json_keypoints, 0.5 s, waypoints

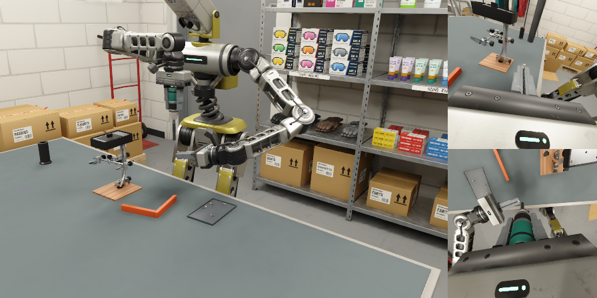R 384 92 304, 1 -1 -100, 0 -100 1, 34. L 383 116 134, 9 -98 -18, -100 -9 -1, 2. Base. Camera 1419 835 595, -83 -44 -33, -48 88 2
{"right": {"points": [382.1, 92.2, 424.1, 383.6, 118.5, 304.0, 383.6, 64.5, 304.3]}, "left": {"points": [373.1, 233.6, 155.3, 372.5, 115.1, 133.9, 394.3, 116.9, 134.0]}, "base": [0.0, 0.0, 0.000]}

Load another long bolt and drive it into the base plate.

{"right": {"points": [411.0, -82.2, 487.3, 412.2, -73.0, 367.2, 412.2, -93.0, 367.4]}, "left": {"points": [373.0, 233.4, 155.4, 373.4, 114.9, 133.9, 393.3, 116.7, 134.1]}}
